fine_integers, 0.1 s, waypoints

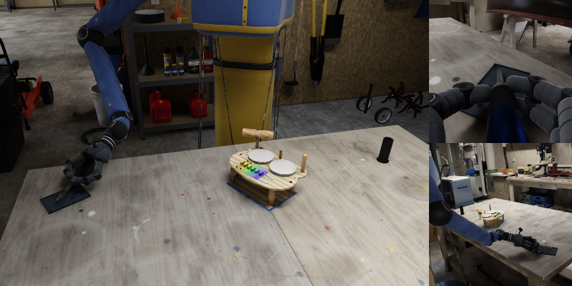R 798 -428 48, 91 -21 -35, -22 -98 1, 14, tips 0 -20 157, 15 16 160, -15 16 160. Base. Camera 1640 344 793, -83 -24 -50, -28 96 0
79811,-42778,4791,24618,-2654,17118,1377,0,-2029,15736,1517,1583,15955,-1517,1613,16026,0,0,0

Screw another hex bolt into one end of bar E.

80623,-42852,4607,24720,-2617,17033,54,0,-352,14689,1517,82,15070,-1517,315,15335,1,3,7
